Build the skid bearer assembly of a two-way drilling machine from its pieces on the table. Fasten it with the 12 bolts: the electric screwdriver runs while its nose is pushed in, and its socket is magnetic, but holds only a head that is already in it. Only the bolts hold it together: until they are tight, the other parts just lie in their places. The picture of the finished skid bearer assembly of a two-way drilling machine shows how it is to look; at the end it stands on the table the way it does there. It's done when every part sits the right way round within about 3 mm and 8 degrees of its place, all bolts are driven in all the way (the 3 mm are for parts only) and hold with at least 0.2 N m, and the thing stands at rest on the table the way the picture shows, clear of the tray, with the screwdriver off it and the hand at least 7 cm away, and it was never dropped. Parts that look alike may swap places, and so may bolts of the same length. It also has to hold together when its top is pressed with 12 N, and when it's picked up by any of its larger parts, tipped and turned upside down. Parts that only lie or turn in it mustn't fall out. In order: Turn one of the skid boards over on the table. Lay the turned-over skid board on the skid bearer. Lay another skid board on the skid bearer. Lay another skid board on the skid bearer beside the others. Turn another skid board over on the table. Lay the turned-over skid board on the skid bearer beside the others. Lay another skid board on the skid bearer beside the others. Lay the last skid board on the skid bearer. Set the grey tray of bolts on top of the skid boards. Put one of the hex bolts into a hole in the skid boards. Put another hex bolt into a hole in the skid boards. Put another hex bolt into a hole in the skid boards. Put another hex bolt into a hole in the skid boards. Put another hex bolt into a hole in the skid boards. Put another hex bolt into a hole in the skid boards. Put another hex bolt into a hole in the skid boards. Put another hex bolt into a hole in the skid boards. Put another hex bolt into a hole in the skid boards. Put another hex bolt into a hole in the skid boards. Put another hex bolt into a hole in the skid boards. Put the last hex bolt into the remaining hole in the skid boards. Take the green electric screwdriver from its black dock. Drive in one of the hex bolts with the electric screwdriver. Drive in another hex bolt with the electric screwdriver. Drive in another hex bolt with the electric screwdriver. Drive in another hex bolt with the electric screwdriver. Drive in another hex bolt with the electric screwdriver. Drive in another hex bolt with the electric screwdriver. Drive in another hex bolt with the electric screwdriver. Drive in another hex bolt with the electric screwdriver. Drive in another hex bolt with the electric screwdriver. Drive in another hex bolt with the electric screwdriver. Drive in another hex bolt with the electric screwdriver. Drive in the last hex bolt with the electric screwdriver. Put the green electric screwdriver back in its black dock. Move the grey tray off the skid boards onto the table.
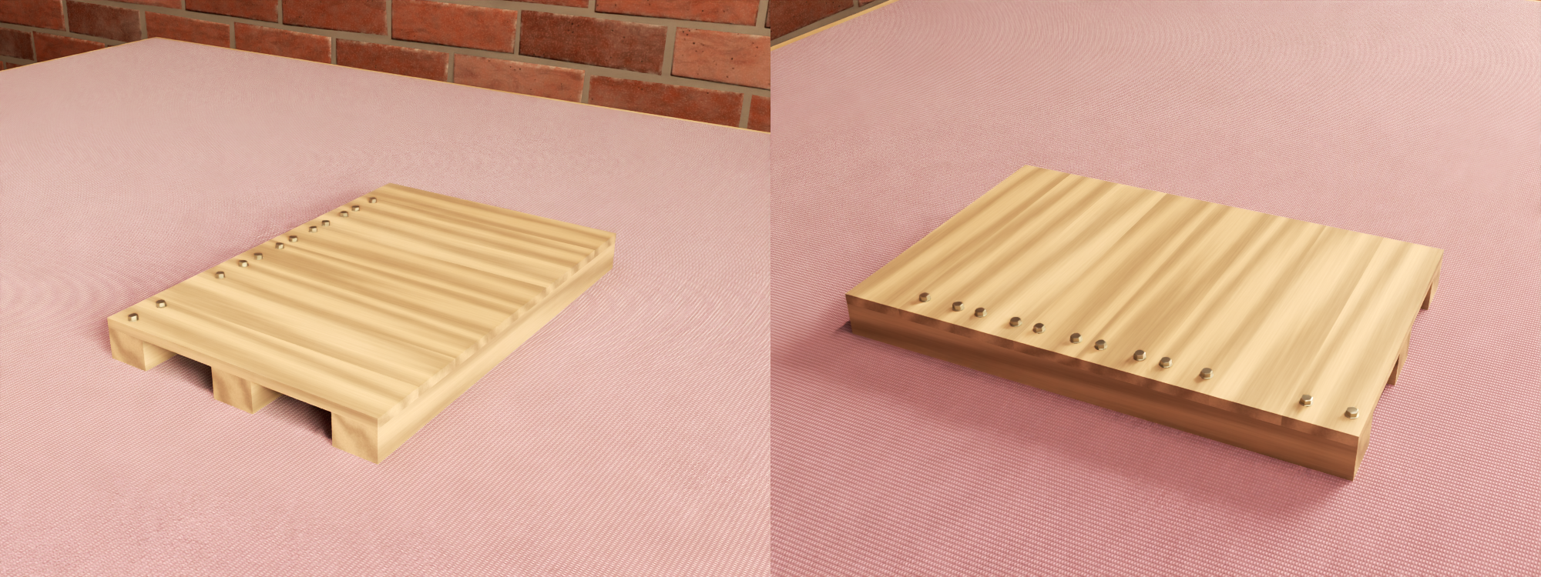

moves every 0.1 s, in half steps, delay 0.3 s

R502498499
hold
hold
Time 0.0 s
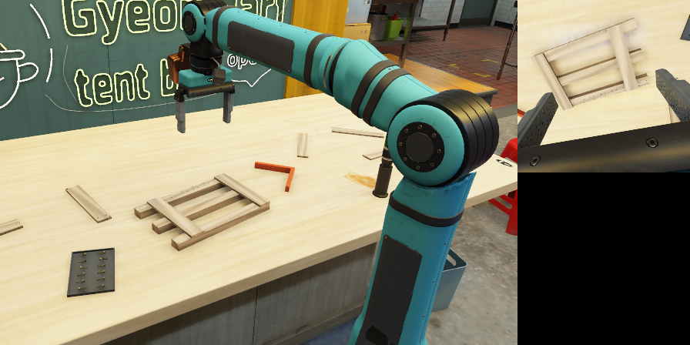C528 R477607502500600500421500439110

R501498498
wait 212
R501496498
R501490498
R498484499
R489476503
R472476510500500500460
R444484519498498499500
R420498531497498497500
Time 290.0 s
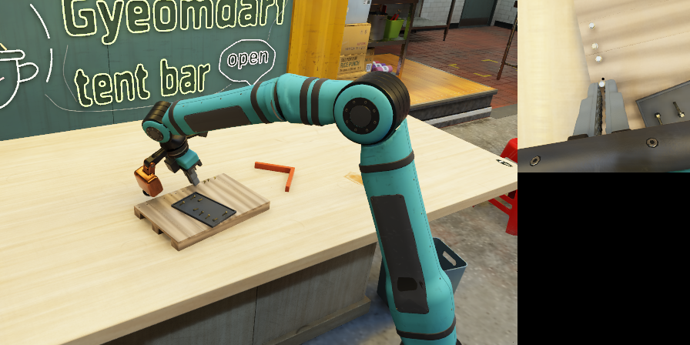C528 R466671547531590531569501428006

hold
hold
hold
R502500499
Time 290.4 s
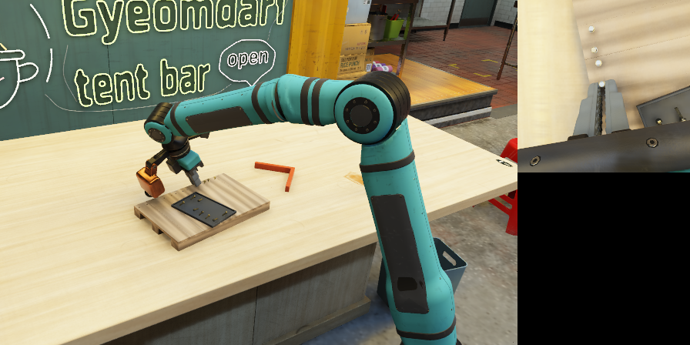C528 R467672548531590531569501428006

hold
hold
R502502499
hold
R504504499
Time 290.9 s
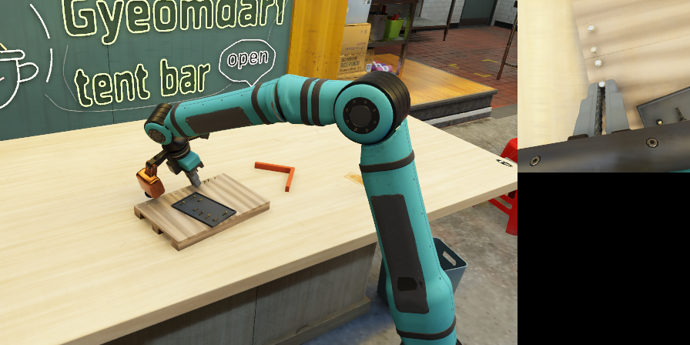C528 R467672548531590531569501428006

hold
hold
hold
hold
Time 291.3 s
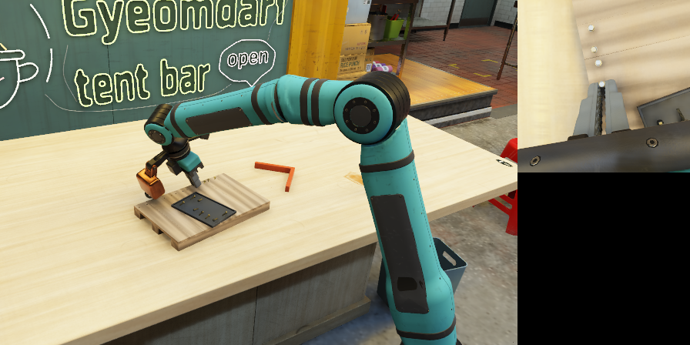C528 R467673548531590531569501428006

hold
hold
hold
R502498499498500499514
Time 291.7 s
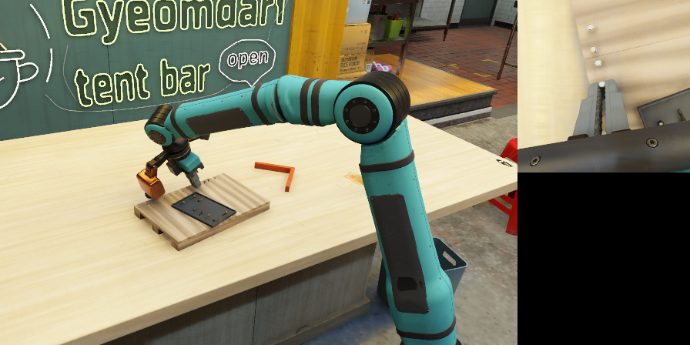C528 R467673548531590531569501428006

R502500499498500499508
hold
R502500499500500500500
hold
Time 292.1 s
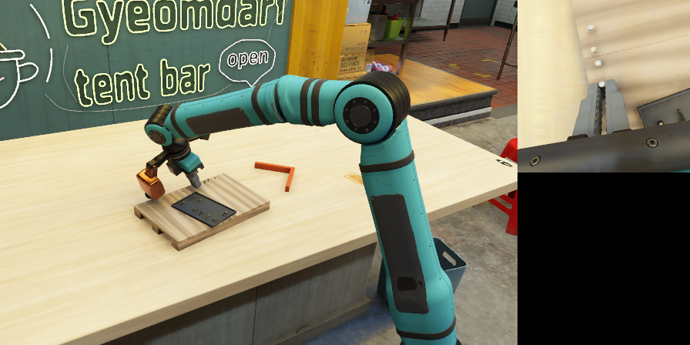C528 R467673548531590531569501428020

hold
hold
hold
hold
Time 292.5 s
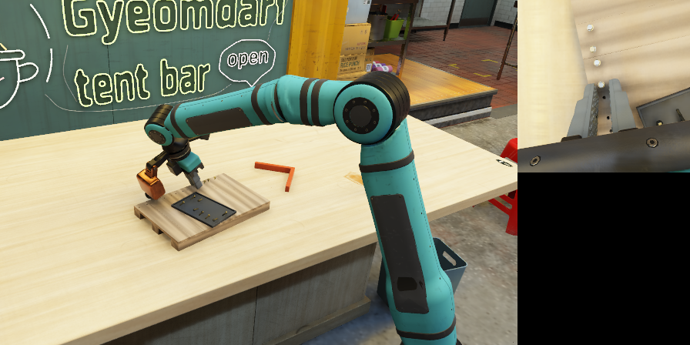C528 R467673548531590531569500428014

hold
hold
hold
hold
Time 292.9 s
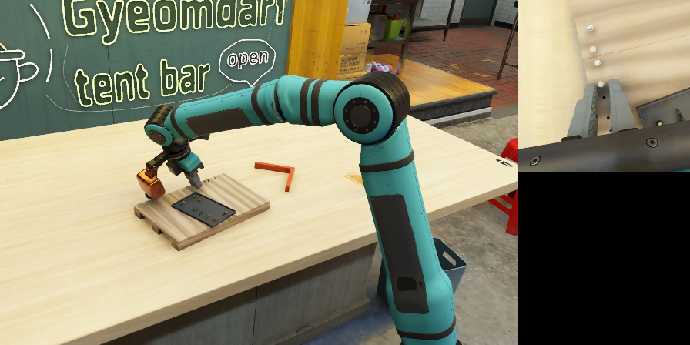C528 R467673548531590531569500428014

hold
hold
hold
hold
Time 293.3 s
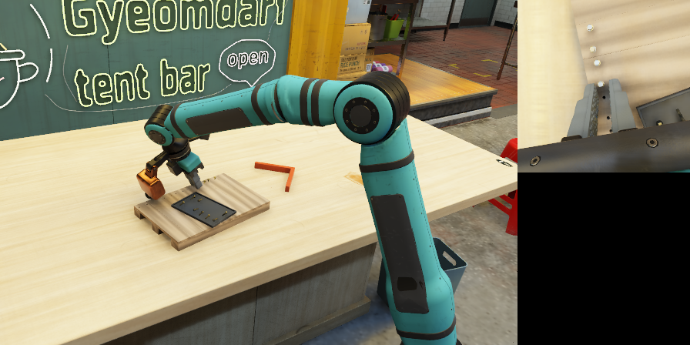C528 R467673548531590531569500428014

hold
hold
hold
hold
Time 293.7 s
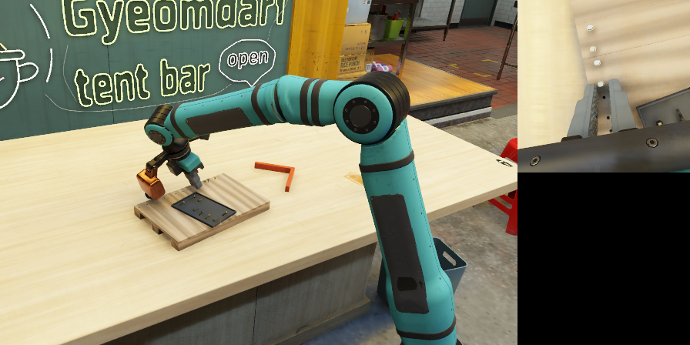C528 R467673548531590531569500428014

hold
hold
hold
hold
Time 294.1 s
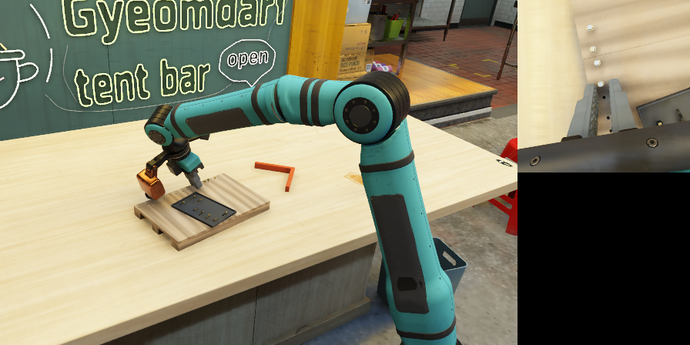C528 R467673548531590531569500428014

hold
hold
hold
hold
hold
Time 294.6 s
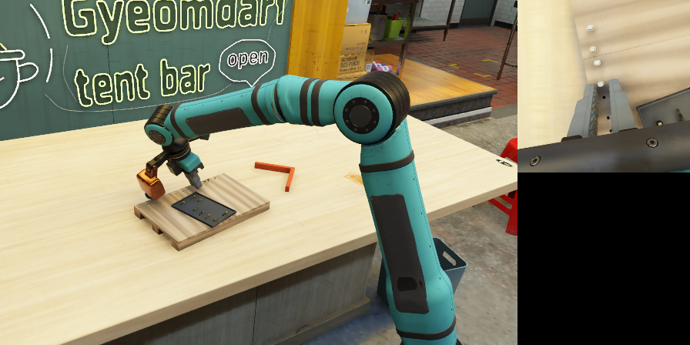C528 R467673548531590531569500428014

hold
hold
hold
hold
hold
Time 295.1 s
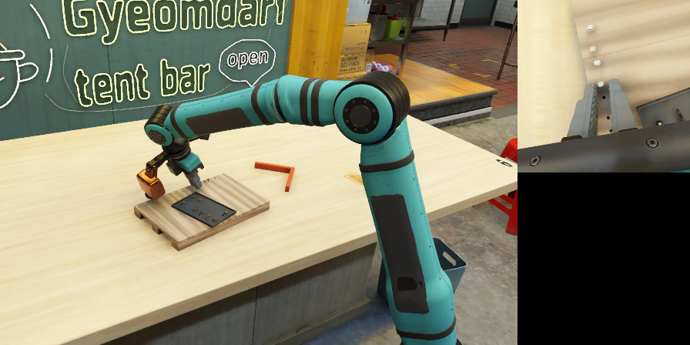C528 R467673548531590531569500428014

hold
hold
hold
hold
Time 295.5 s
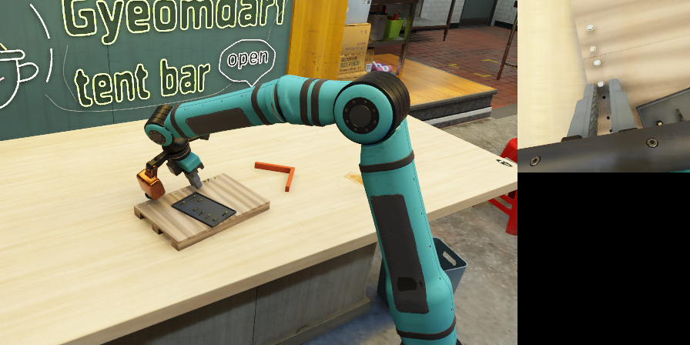C528 R467673548531590531569500428014

hold
hold
hold
hold
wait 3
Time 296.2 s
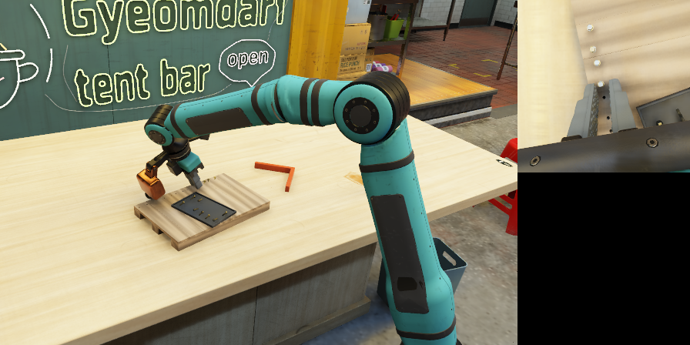C528 R467673548531590531569500428014

hold
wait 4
R502498501
R500494500
R500486500
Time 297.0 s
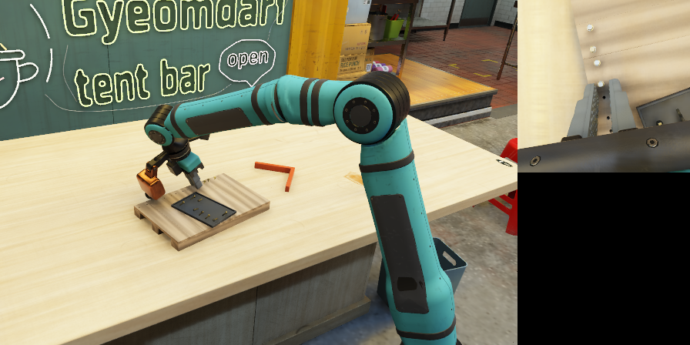C528 R467673548531590531569500428014

R502474499
R504464493497500503500
R508456486491498510500
R513456470479496521500
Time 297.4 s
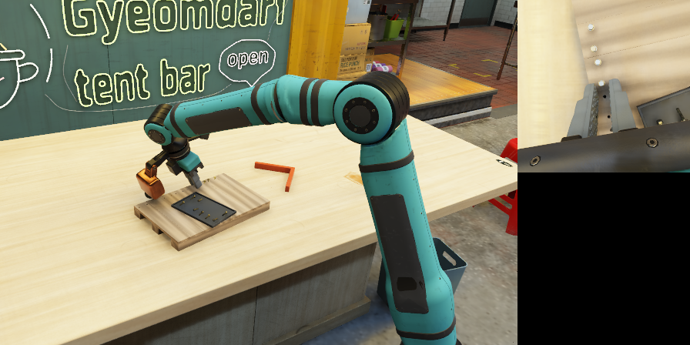C528 R467672548531590530569500428014

R518458453467494534500
R521464435453492545500
R520470425444490554500
R521478414437488559500
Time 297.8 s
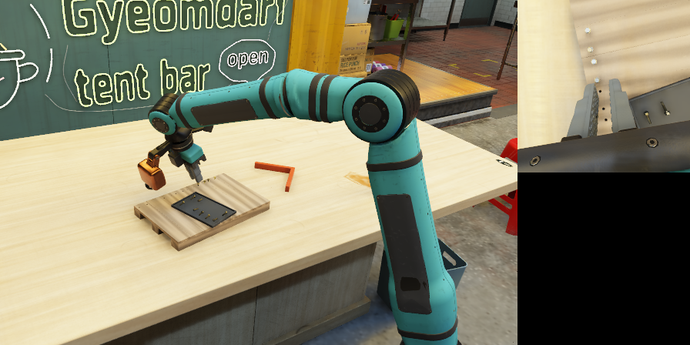C528 R468665544523595522571500429014

R523484409434488562500
R525488407432488561500
R527492408430488561500
R527496410429488558500
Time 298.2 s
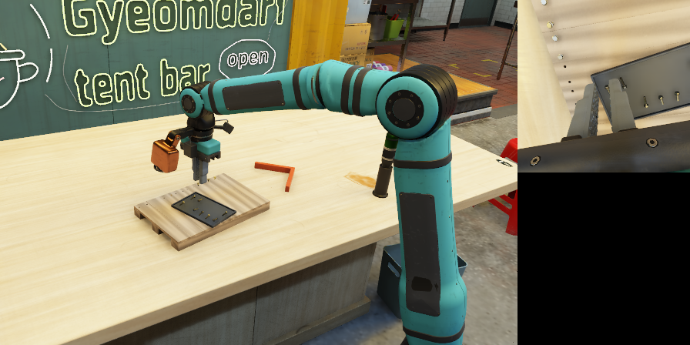C528 R472661531492599490575500434014

R526502412430488554500
R523508421436490548500
R519514437447492539500
R515518456462494529500
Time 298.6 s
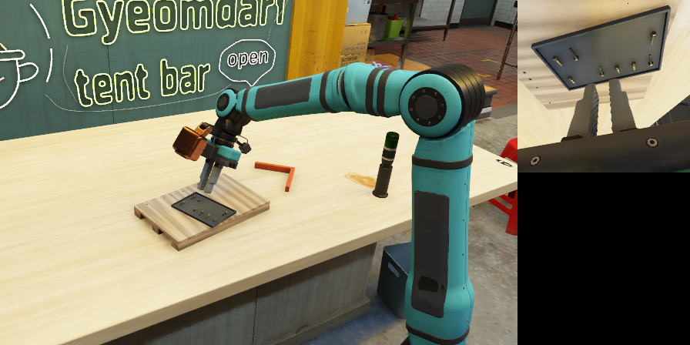C528 R476661516464581453580500440014

R510516474477496516500
R506510487
R504504493495498503500
hold
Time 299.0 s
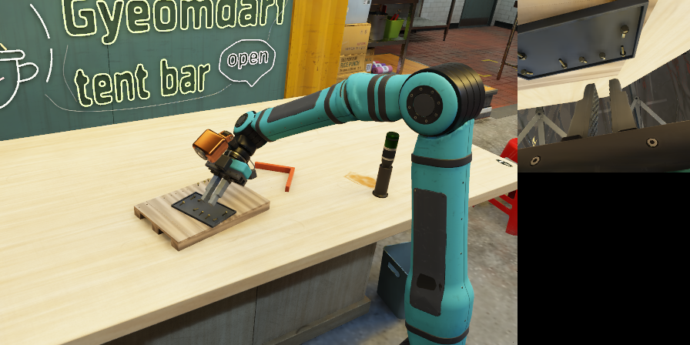C528 R478664507453559434582501443014

hold
hold
hold
hold
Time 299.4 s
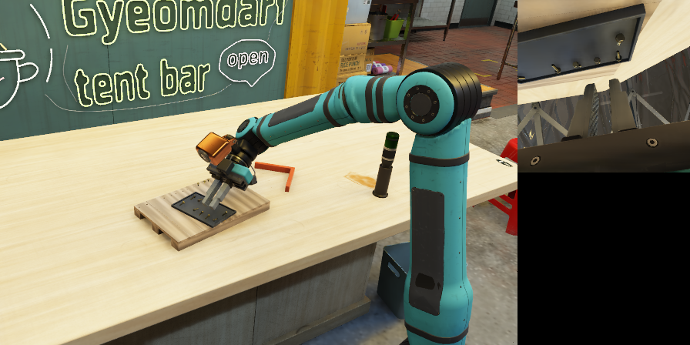C528 R479665507453557432582500443014

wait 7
R502500501
R502504499
R501510498
R501518498
R501522498
R501522498
R501520498
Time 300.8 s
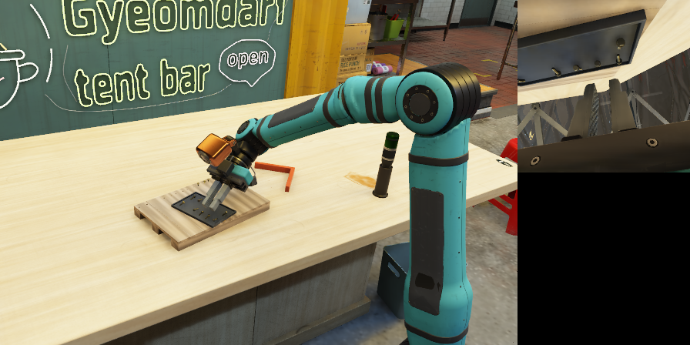C528 R479666507453557432582500443014

R501516498
R502512499
R502508499
hold
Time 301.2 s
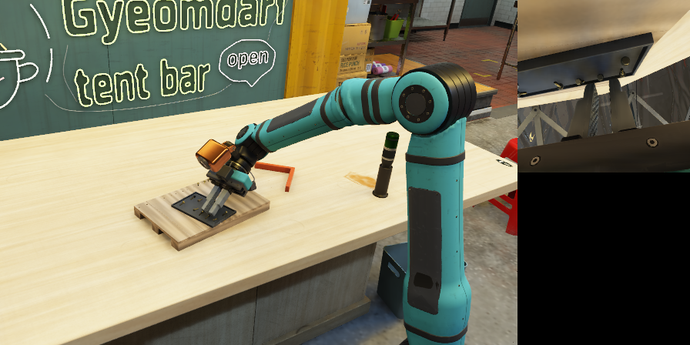C528 R479670507453557432582500443014

R500502500
hold
hold
hold
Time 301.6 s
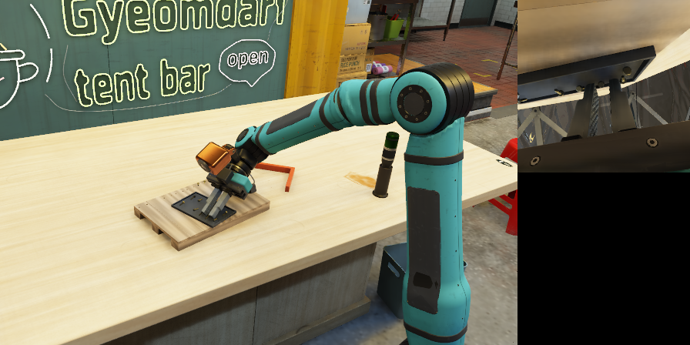C528 R479671507453557432582500443014

hold
hold
hold
hold
R502500499500500500486
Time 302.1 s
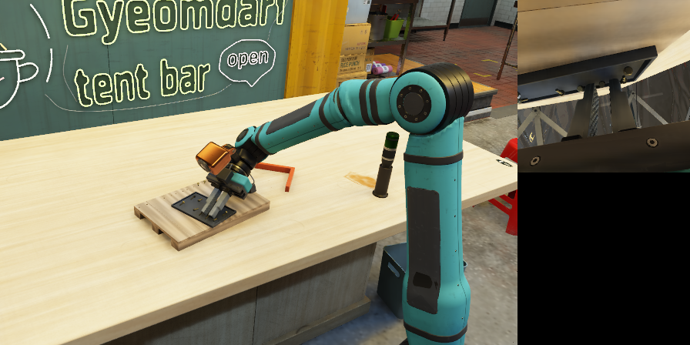C528 R479671507453557432582500443014

hold
hold
hold
hold
hold
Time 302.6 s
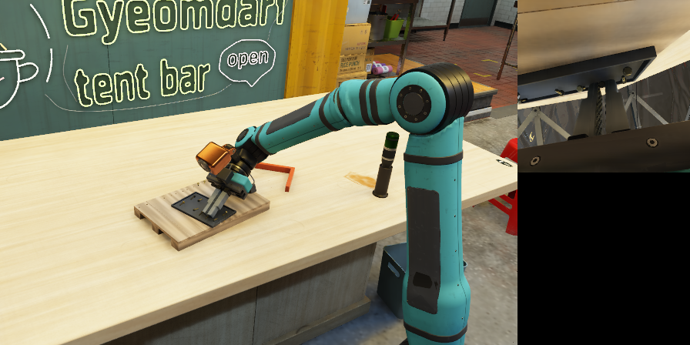C528 R479671507453557432582500443006

hold
hold
hold
hold
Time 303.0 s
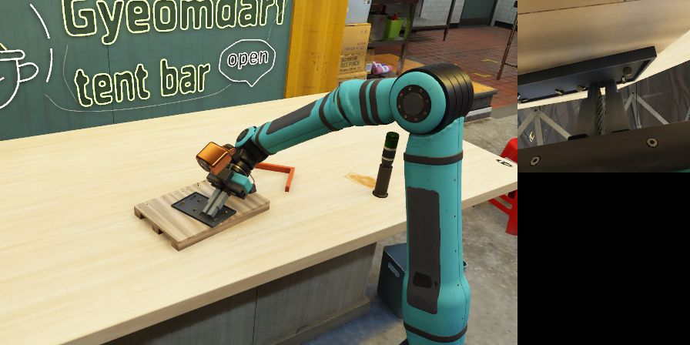C528 R479671507453556432582500443006

hold
hold
hold
hold
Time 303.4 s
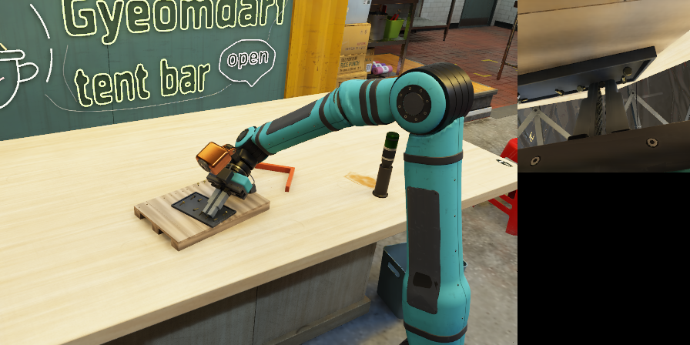C528 R479671507453556432582500443006

hold
hold
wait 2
R500494500502500499500
R499488502505502497500
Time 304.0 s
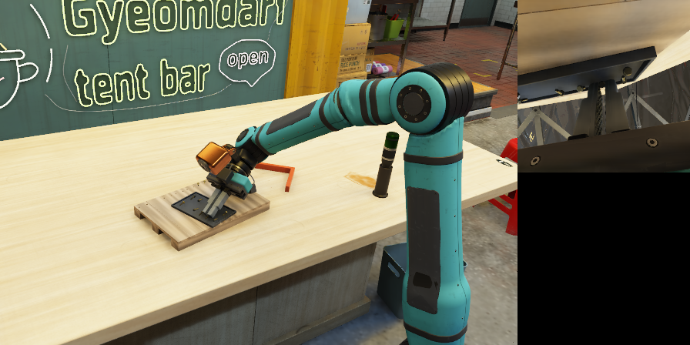C528 R479671507453556432582500443006

R494476513513502491500
R491464524522504483500
R482464541538506471500
R475468555553510461500
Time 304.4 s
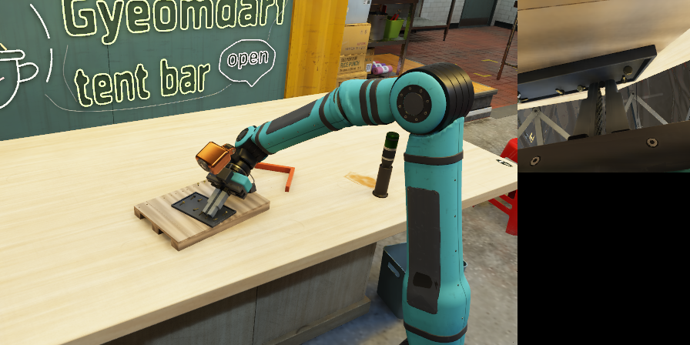C528 R478670507454559434582500443006

R471478569564512452500
R470484581570512448500
R466488586571512444500
R464492587571512442500
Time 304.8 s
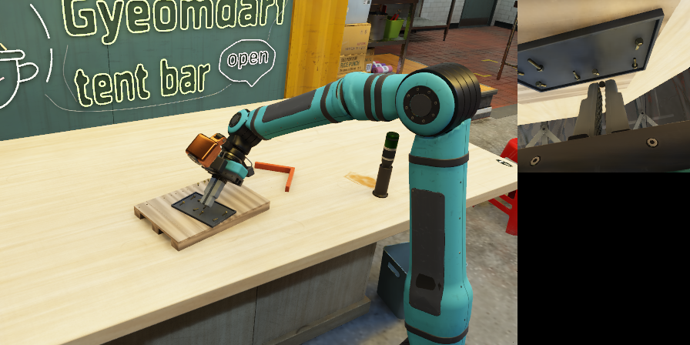C528 R475666514463577449580499440006

R462498585572512440500
R463502583572512440500
R466508580567512443500
R470514573560512447500
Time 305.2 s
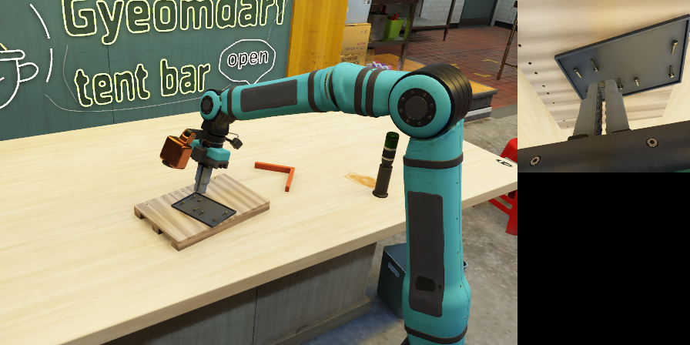C528 R470664527489598485575499434006

R479520558546510457500
R486524540532506470500
R494520521518502482500
R502514509
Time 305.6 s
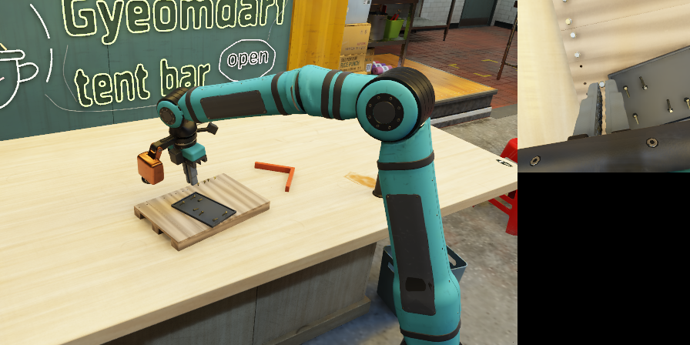C528 R464666540521596521570500429006

R503506503503500497500
hold
hold
R502498499
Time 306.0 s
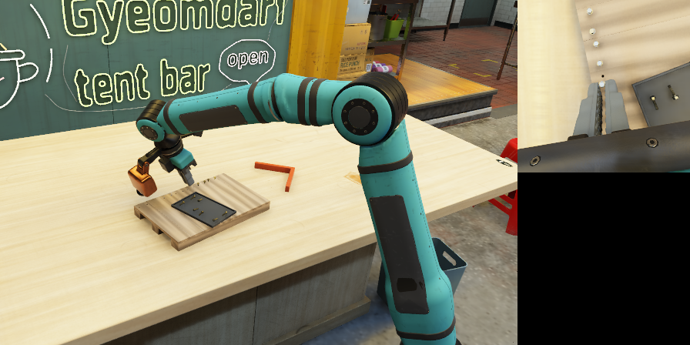C528 R463669544531590530569501428006

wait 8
R506498502
R509500505
R512502508
R510504507
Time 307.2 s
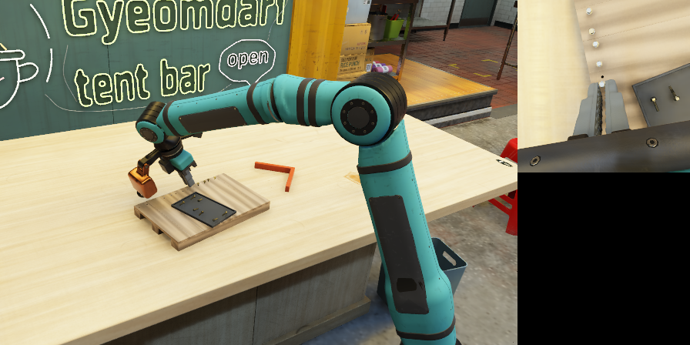C528 R463670544531590531569500428006

R507506504
R503506503
R502504501
R502502501
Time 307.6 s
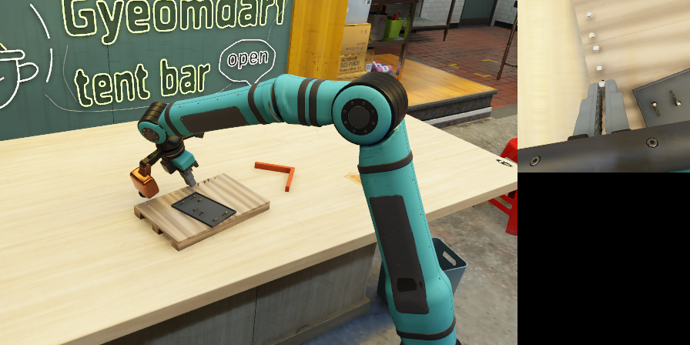C528 R464670545531590531569500428006

hold
R502500501
R502502501
hold
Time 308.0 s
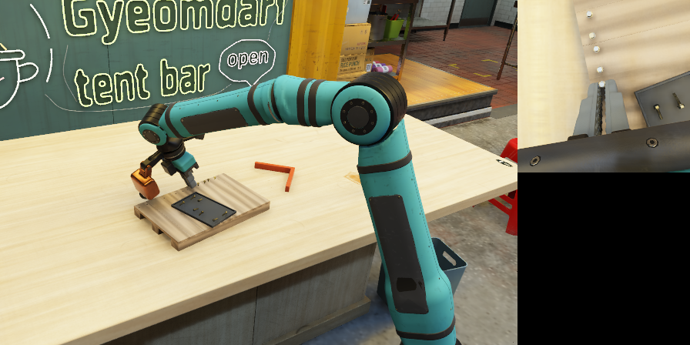C528 R464672545531590531569500428006

R502504499
hold
R503508497
hold
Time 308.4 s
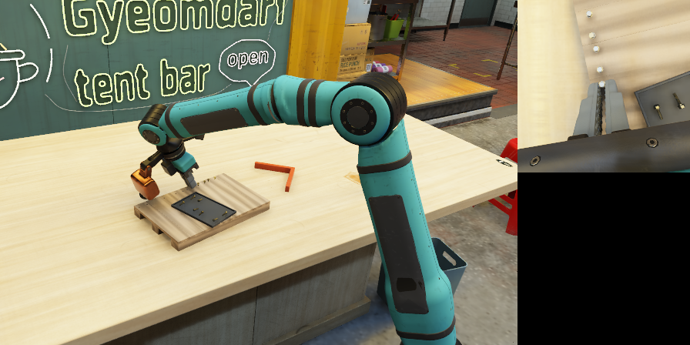C528 R464672545532590531569501428006

R502510499
hold
hold
hold
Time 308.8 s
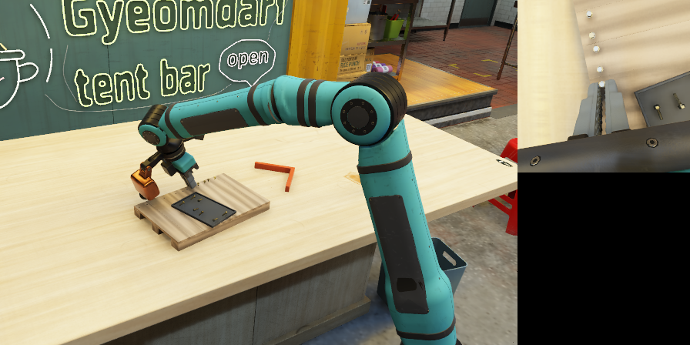C528 R464672545532589532569501428006

hold
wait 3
R504508499
R504504499
R504502499
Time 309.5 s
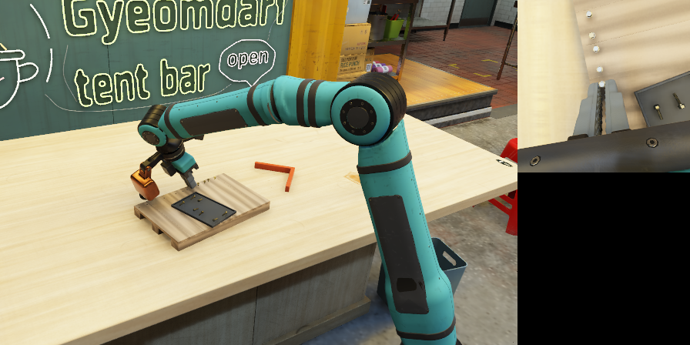C528 R464672545532589531569501428006

R504500499
R504498499
R504500499
hold
hold
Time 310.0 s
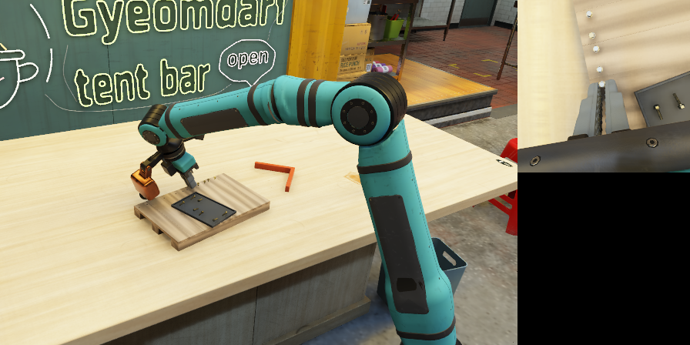C528 R464672545531590531569501428006

R502502501
R502504501
hold
R503504503
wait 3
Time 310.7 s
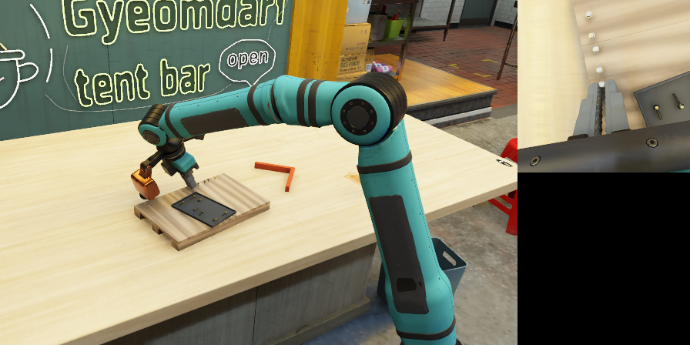C528 R464672545532590531569500428006

R502498499
hold
hold
hold
